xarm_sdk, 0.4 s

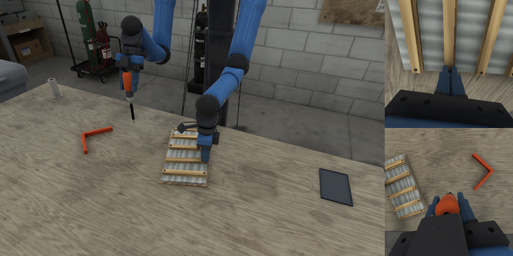R 557 -131 238, 36 4 -93, 18 -98 2, 39. L 596 215 40, 0 0 -100, -98 -22 0, 6. Base. Camera 1246 461 665, -74 -34 -58, -42 91 1
right.set_servo_cartesian([557.0, -131.3, 237.5, 178.6, -21.5, 10.8])
right.set_gripper_position(349)
left.set_servo_cartesian([596.1, 214.7, 40.1, -179.8, 0.2, -77.5])
left.set_gripper_position(54)
base.move(0.0, 0.0, 0.0)

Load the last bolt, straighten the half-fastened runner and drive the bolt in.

right.set_servo_cartesian([556.9, -131.1, 238.3, 178.6, -21.5, 10.8])
right.set_gripper_position(10)
left.set_servo_cartesian([594.6, 215.2, 36.7, -180.0, 0.2, -39.6])
left.set_gripper_position(3)
base.move(0.0, -0.1, 0.0)
